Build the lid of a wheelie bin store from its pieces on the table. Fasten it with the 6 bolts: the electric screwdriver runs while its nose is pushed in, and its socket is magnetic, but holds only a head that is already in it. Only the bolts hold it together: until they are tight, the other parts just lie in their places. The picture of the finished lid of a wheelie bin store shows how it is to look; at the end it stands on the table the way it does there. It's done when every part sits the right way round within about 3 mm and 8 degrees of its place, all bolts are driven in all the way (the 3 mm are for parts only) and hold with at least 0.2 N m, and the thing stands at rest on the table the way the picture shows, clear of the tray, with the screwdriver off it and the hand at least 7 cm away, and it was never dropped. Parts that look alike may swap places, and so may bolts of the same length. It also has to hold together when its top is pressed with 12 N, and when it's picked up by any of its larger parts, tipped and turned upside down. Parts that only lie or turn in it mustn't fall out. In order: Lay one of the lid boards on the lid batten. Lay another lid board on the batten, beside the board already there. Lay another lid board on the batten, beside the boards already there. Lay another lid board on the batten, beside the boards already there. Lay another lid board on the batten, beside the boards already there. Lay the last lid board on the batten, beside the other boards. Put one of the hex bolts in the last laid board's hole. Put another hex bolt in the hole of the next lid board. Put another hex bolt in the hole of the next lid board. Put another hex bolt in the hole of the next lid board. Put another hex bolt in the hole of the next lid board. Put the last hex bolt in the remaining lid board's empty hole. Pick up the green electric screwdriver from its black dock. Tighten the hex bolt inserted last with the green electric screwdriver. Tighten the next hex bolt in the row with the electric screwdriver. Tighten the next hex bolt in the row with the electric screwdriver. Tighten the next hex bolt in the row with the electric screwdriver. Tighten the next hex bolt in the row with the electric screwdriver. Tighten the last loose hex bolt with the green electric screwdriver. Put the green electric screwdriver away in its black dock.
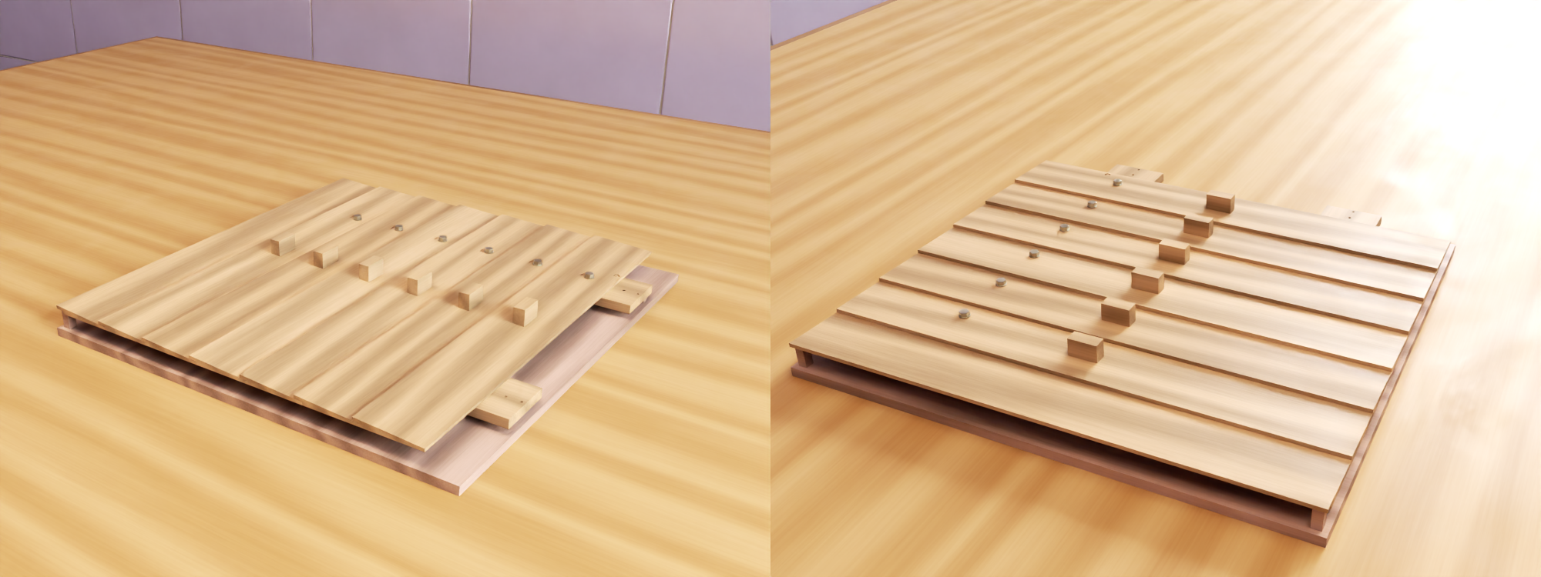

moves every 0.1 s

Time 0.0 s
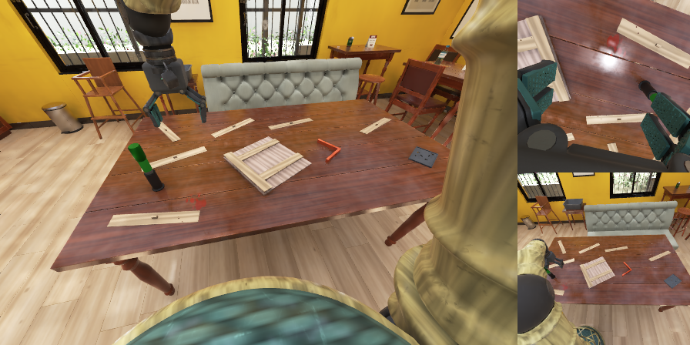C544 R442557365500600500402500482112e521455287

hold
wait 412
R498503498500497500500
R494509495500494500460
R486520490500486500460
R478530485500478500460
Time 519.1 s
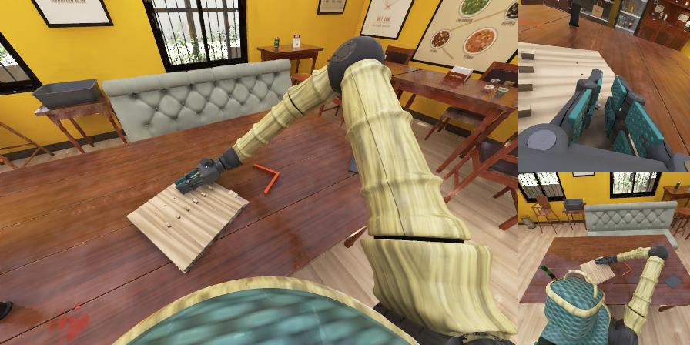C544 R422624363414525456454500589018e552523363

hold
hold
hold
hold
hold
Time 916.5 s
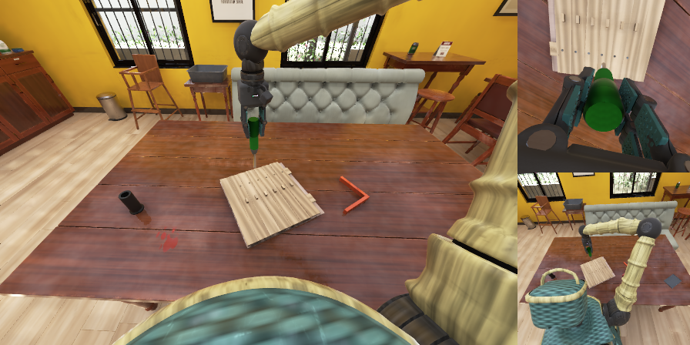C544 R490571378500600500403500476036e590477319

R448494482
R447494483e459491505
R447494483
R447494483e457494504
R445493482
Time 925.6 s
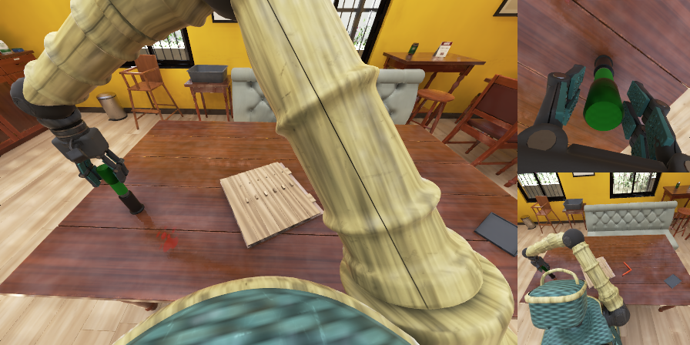C544 R382591345500600500403500476058e491487321

R500491499
R500480500
R499467501e506492496
R499459501
R499457500
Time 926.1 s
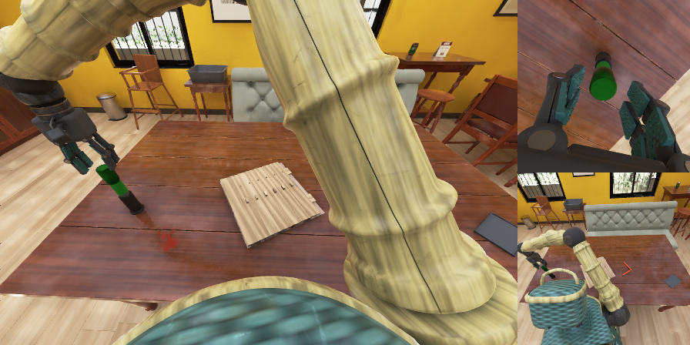C544 R382576345499600500403499476058e493483318

R500465499e505492494
R500478499
R501490500
hold
R500499500
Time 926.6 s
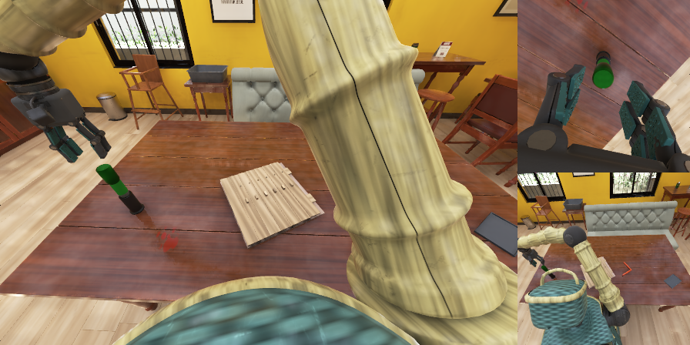C544 R382567345500600500403500476058e495480316

hold
hold
hold
hold
hold
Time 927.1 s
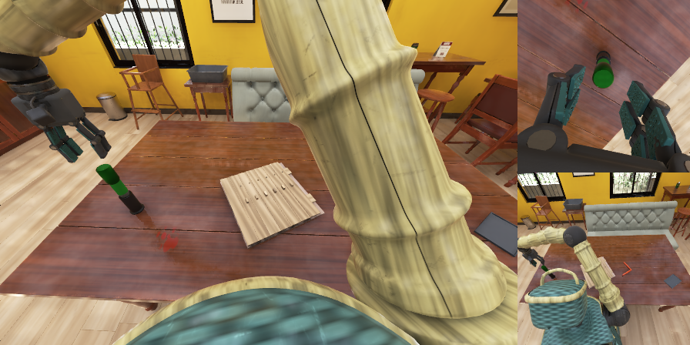C544 R382567345500600500403500476058e495480316

hold
hold
hold
hold
hold
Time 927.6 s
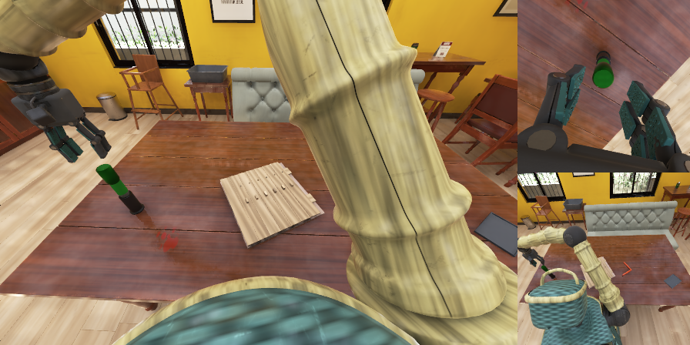C544 R382567345500600500403500476058e495480316

done
